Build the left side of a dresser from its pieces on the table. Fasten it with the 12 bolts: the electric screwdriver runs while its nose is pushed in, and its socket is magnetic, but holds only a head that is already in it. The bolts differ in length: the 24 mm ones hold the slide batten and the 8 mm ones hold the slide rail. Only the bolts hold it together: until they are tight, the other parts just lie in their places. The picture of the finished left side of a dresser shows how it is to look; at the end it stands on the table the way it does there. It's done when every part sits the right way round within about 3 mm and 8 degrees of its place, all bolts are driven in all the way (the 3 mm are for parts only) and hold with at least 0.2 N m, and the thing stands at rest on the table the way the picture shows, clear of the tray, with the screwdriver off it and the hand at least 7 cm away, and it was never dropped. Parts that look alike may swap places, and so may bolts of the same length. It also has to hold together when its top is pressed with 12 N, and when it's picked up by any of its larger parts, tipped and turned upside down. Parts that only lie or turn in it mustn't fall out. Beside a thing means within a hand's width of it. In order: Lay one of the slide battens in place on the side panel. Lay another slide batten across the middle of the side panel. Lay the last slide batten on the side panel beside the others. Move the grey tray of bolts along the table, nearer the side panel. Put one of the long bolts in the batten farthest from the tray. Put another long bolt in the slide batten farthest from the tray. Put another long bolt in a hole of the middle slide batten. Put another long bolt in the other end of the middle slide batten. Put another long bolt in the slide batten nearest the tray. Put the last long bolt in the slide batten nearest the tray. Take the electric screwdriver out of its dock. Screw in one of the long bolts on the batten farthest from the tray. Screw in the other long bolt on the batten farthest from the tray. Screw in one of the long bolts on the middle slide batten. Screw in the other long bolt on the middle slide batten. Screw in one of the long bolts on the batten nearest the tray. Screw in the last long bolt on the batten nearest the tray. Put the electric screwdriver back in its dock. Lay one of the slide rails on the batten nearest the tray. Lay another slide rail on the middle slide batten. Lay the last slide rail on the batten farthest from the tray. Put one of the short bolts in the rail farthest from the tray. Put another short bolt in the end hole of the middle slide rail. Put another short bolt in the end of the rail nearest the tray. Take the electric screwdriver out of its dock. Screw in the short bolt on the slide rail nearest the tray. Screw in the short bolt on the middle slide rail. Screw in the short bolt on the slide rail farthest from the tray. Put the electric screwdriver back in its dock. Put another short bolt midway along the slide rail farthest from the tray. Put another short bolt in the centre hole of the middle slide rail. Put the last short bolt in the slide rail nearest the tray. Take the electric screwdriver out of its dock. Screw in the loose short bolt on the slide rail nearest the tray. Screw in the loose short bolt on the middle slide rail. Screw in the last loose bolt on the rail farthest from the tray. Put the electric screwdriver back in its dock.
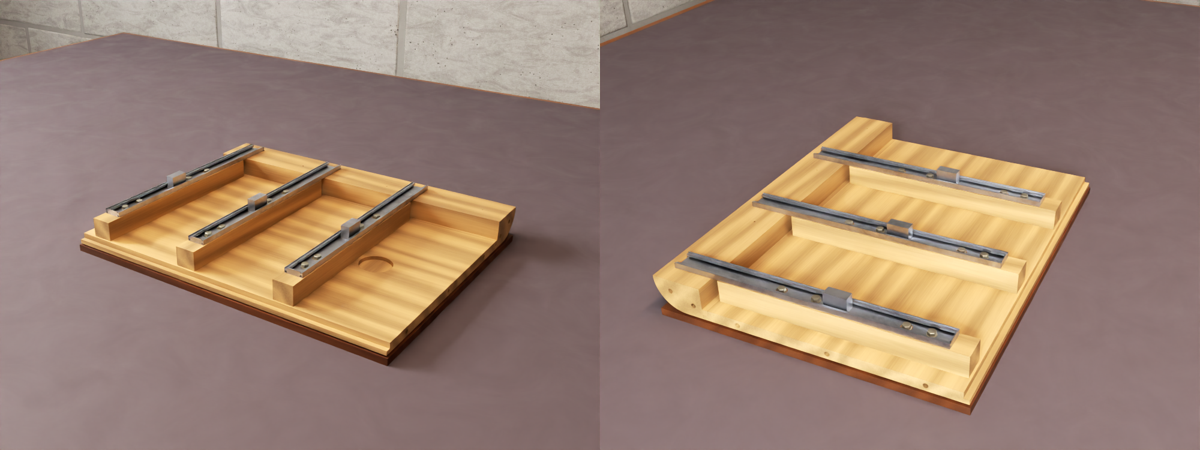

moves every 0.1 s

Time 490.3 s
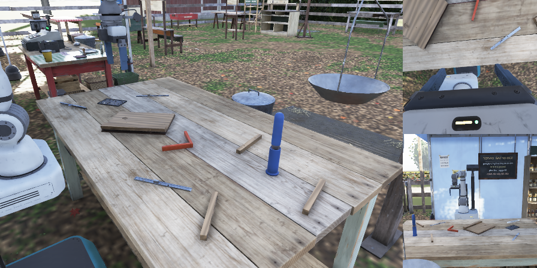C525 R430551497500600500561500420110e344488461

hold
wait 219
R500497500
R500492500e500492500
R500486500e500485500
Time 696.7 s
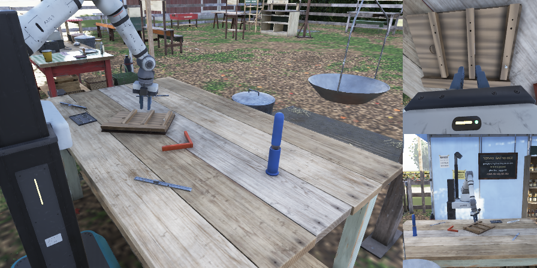C525 R431620579487599506599514491025e401487534

R460492512485509506500
R459493512485509506500
R460494512485509507500
R460496512485509507500
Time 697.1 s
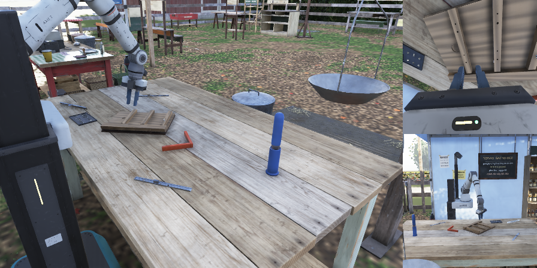C525 R414617584478597486595518475025e393489542

R460498512485509507500
R459500512485509506500
R458503512485509506500
R459505512485509507500
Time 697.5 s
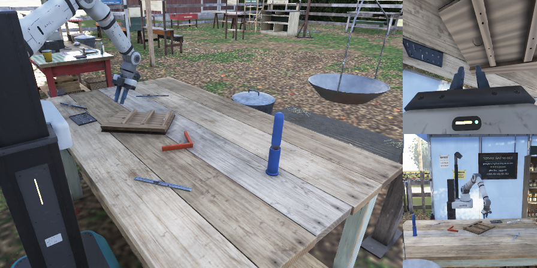C525 R396617589467589469589518458025e386497551

R459508512485508507500
R459511513485508507500
R458513513485509507500
R459514512485509506500
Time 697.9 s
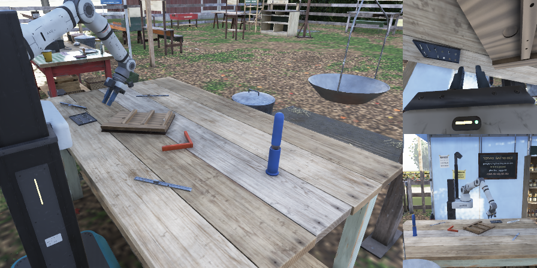C525 R378621595454576455581515443025e381510560

R460515512486509506500
R460516513486509507500
R460517513485509507500
R461519512486509506500
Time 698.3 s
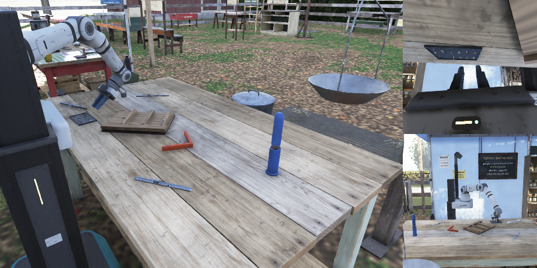C525 R361628600441560446572507431025e375529567

R466518511488507505500
R474516509490506504500
R483512506494504503500
R491507503497503502500
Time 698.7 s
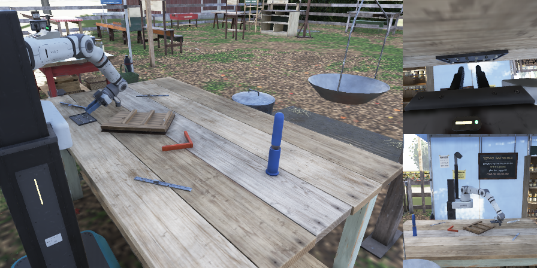C525 R349635604434548443565500424025e370545569

R496503501
hold
hold
hold
hold
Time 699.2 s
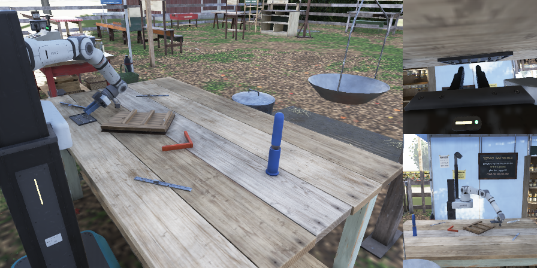C525 R348636604432547444564500423025e370547569

hold
R500500500
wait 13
R500500500500500500487
hold
hold
hold
hold
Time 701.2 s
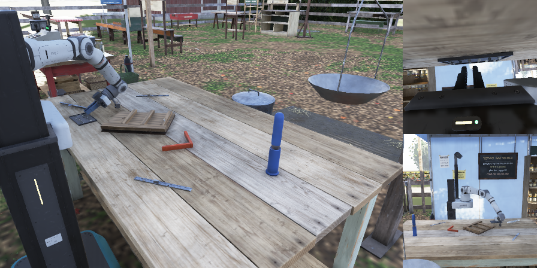C525 R348636604432547444564500423012e370547569

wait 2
R500501500
R501503500
R501506500
R501507500
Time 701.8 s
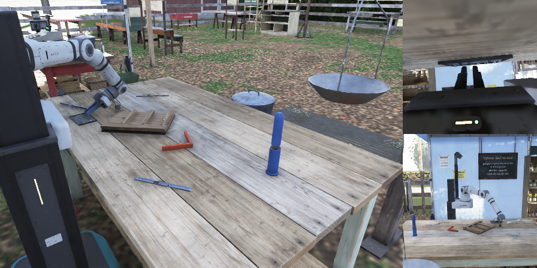C525 R348637604432547444564500423012e370548569

R500507500
R500506500
R500504500
R500503500
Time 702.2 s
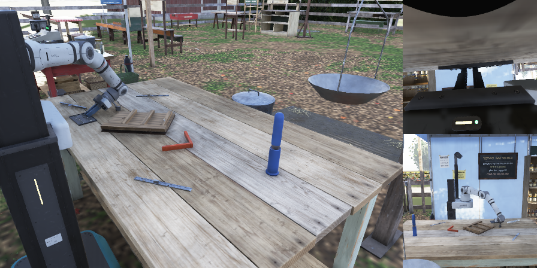C525 R348640605432547444564500423012e370551569

hold
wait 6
R500502499500500500488
hold
hold
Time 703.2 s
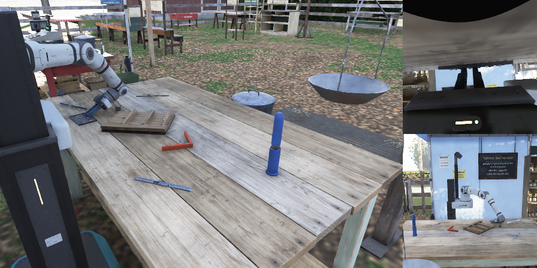C525 R348640604432547443564500423011e370552569

hold
hold
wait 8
R500501500
R500498500
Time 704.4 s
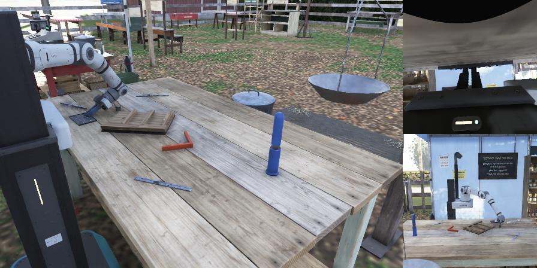C525 R348640604432547443564500423006e370552569

R502494500501500499500
R505488499501500498500
R511484498501502495500
R520483498503504492500
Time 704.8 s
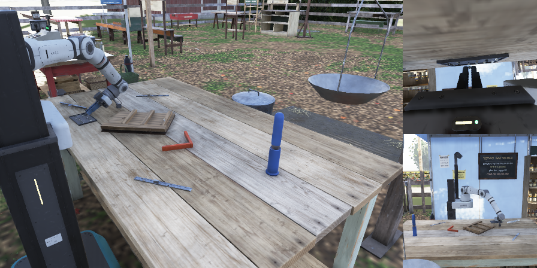C525 R351635604433550445563499422006e372544569

R530483498504505488500
R538484497505506485500
R543485497505506484500
R545485497505506483500
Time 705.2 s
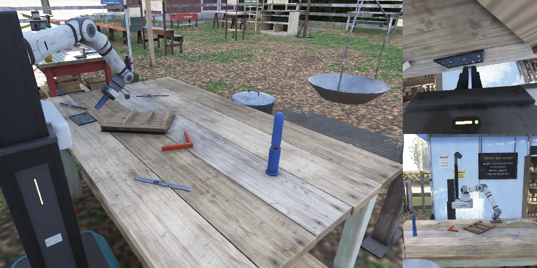C525 R366629603441566455555492417006e378526565

R545486497505506483500
R543488497506507483500
R543490497506507483500
R544491498505507483500
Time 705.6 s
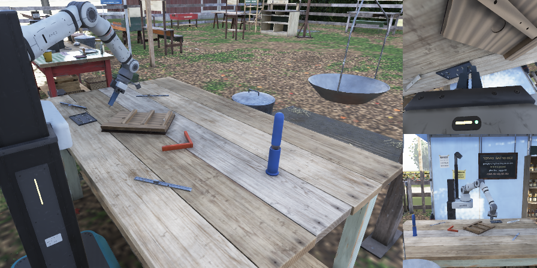C525 R385623602455583467543487411006e384511559

R544492498505506483500
R545494497505506483500
R544495497506507483500
R545496497506507483500
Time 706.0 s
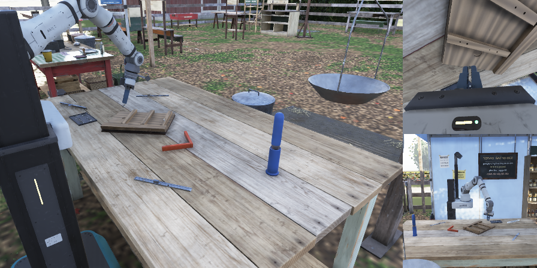C525 R404621601475594477530485406006e388502553

R545497497505507483500
R546498497505507483500
R545499497505507483500
R545501496506507482500
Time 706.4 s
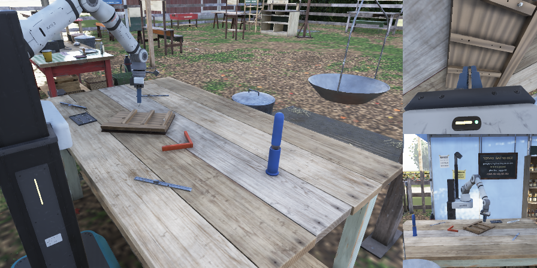C525 R424620599497599486517487402006e391498549

R545503496506507482500
R545504496505507483500
R544505496505506483500
R543506496505506483500
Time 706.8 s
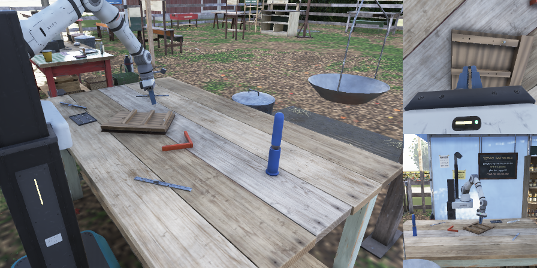C525 R444621597521598494504493400006e395498546

R539507496505506485500
R531508498504505488500
R521509499503504491500
R511507499
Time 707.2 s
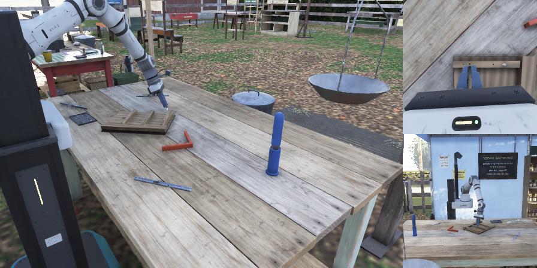C525 R457624596538592497496499400006e398502546

R505505499
R502503499500500499500
hold
hold
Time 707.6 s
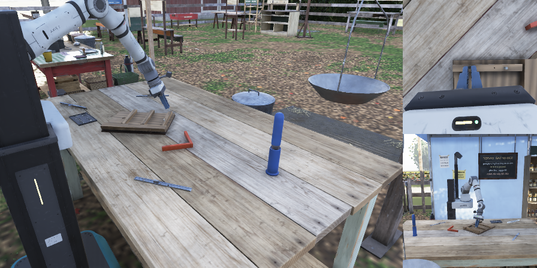C525 R459626596540592498495500400006e399503547

hold
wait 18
R499501500
R499503500
R498504500
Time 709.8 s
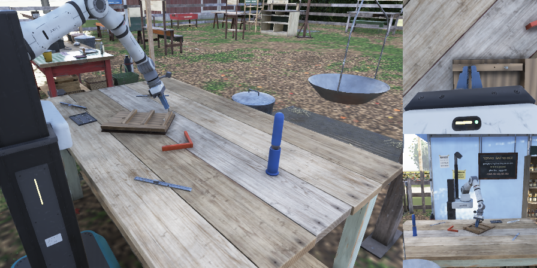C525 R458626596540592498495499400006e399503547

R498505501
R499505501
R500505501
R500505500
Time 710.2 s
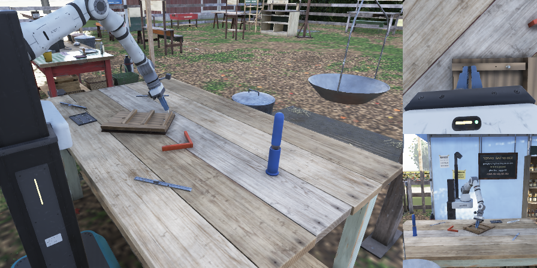C525 R458628596540592498495499400006e399505548

R499506500
R500506500
R500505500
R500505500
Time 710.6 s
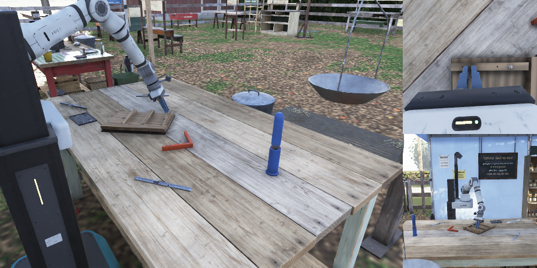C525 R458631596540592497495499400006e399507548

R500505500
R500504500
hold
R500501499
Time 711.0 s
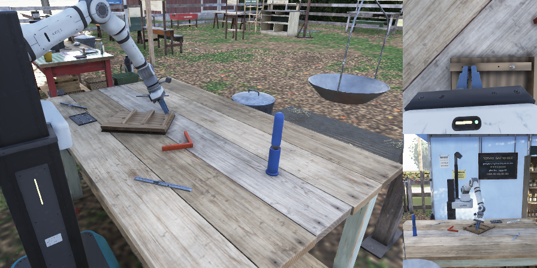C525 R458633596540592498495500400006e400508549

hold
hold
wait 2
R500500500500500500514
R500500500500500500507
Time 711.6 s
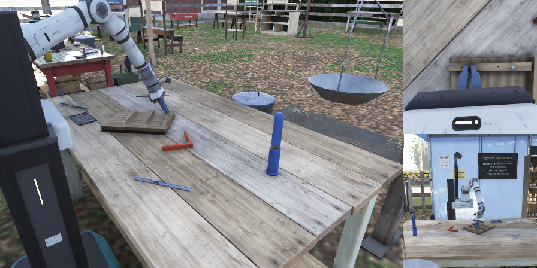C525 R458633596540592498495499400006e400508549

hold
hold
hold
hold
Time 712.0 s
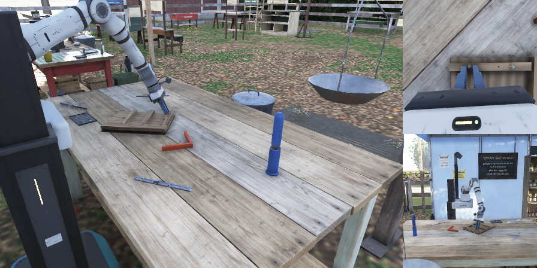C525 R458633596540592498495499400013e400508549

hold
hold
hold
hold
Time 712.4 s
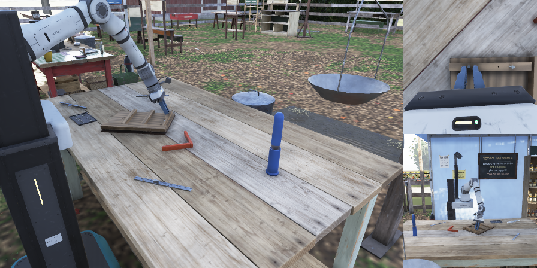C525 R458633596540592498495499400013e400508549

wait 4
R500499500
R500497500
R500495500
R498491500499499500500
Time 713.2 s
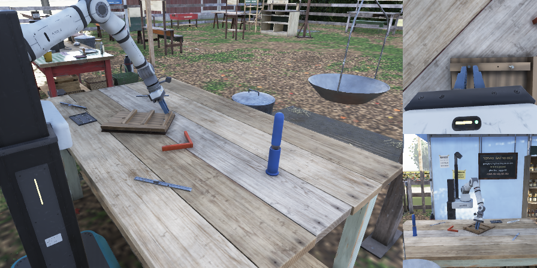C525 R458632596540592498495499400013e399507548

R496488500498498500512
R492487500497495500500
R488489499494491500500
R484492499492488500500
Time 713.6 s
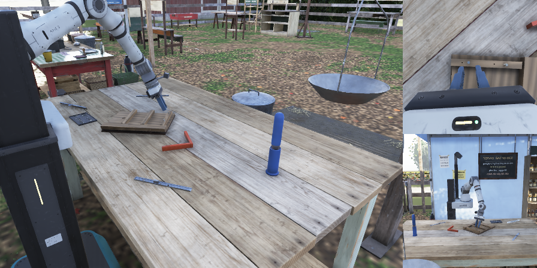C525 R455627596540591496503494400025e397503548

R481494500491486499500
R480495499490484499500
R480494499490484500500
R480495499490485500500
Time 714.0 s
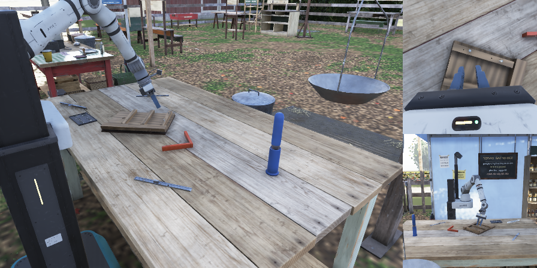C525 R446624596542590492525480405025e391499550

R479496499491485499500
R479496499490484499500
R480495499490485499500
R480496498490485499500
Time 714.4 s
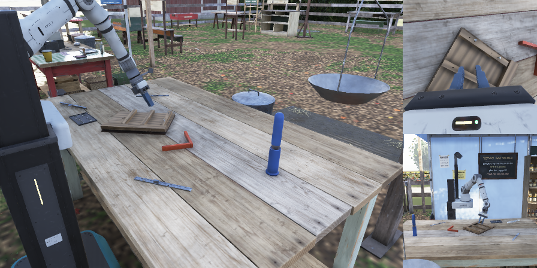C525 R437623595546588490546467418025e385497551

R480496497490485499500
R480495498490485499500
R480495499491484499500
R481496500491484499500
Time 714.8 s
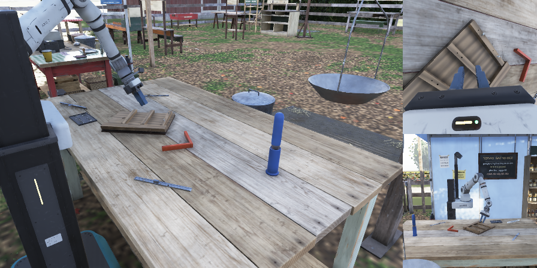C525 R428621595550586488562455436025e379494553

R481497499490485498500
R480497500490485498500
R480497500490485498500
R481497500490485498500
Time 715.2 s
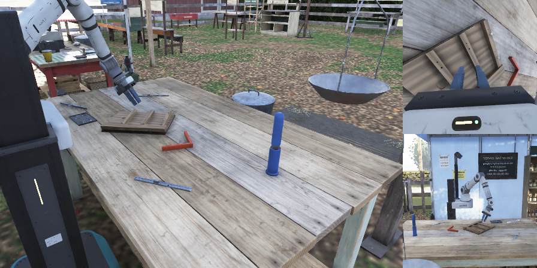C525 R421620595554583488572446457025e372492554

R481498500490485499500
R481499500490485498500
R480499499490485498500
R479499499490485498500
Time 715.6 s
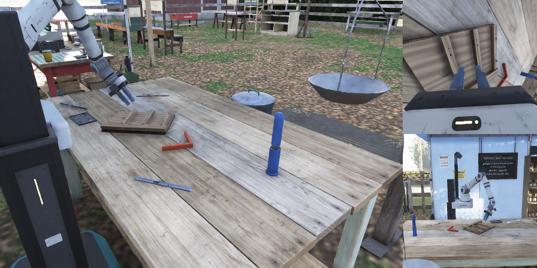C525 R411619595560579489578439486025e365492556

R480498499491485497500
R479499499490484497500
R479500500490485497500
R480501499490485497500
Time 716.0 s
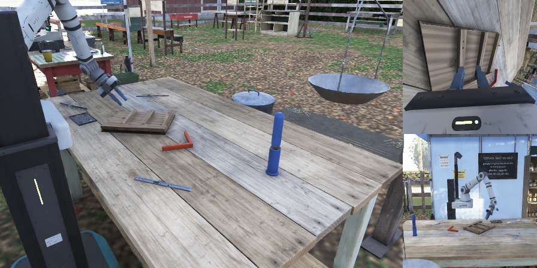C525 R402618594566575492575435513025e358491557

R480502499490485497500
R479501499490485497500
R479501499490485497500
R480501500491485497500
